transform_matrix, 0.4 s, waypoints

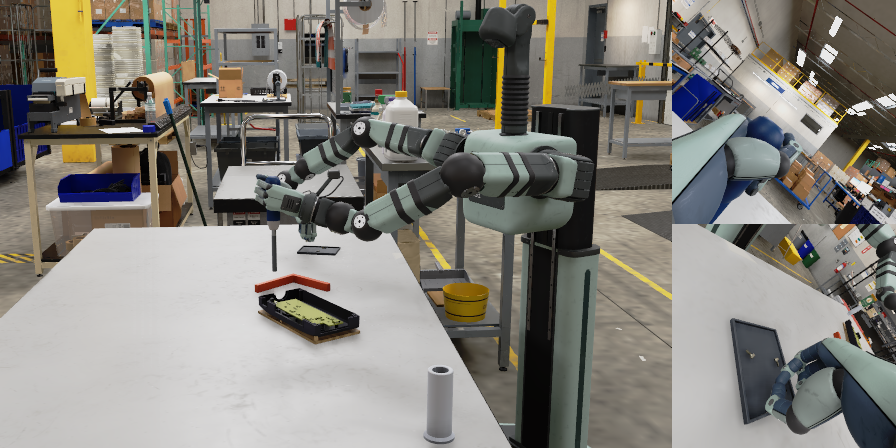R 363 -543 23, -1 8 -100, -5 99 8, 0, tips 15 33 90, 16 43 92, 6 38 53, -8 37 47. L 690 -78 296, 32 -93 20, -91 -36 -21, 0, tips 30 -53 87, 16 -30 65, 5 -27 63, -7 -23 60. Base. Camera 1300 1561 589, -43 -88 -22, -90 44 -1
right matrix: -0.999 -0.054 -0.005 0.363 -0.054 0.995 0.084 -0.543 0.001 0.085 -0.996 0.023; gripper: 0.000; thumb: 0.015 0.033 0.090; index: 0.016 0.043 0.092; middle: 0.006 0.038 0.053; ring: -0.008 0.037 0.047
left matrix: -0.269 -0.910 0.315 0.690 0.114 -0.355 -0.928 -0.078 0.956 -0.214 0.199 0.296; gripper: 0.000; thumb: 0.030 -0.053 0.087; index: 0.016 -0.030 0.065; middle: 0.005 -0.027 0.063; ring: -0.007 -0.023 0.060
base: 0.000 0.000 0.000

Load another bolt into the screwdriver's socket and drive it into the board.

right matrix: -0.999 -0.054 -0.005 0.363 -0.054 0.995 0.084 -0.543 0.001 0.085 -0.996 0.024; thumb: 0.017 0.043 0.084; index: 0.018 0.033 0.085; middle: 0.006 0.038 0.054
left matrix: -0.267 -0.911 0.316 0.690 0.125 -0.358 -0.925 -0.082 0.956 -0.207 0.209 0.301; thumb: 0.029 -0.063 0.080; index: 0.017 -0.037 0.043; middle: 0.005 -0.036 0.043; ring: -0.008 -0.036 0.040
